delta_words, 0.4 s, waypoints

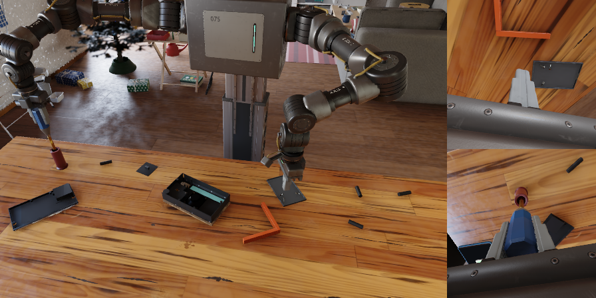R -709 654 1021, 1 100 0, 98 0 -18, 34. L 194 740 737, 0 100 0, -15 0 99, 0. Base. Camera 892, -1 62 78, 100 2 0

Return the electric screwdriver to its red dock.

R down 47 close 34 L right 0 B500500500
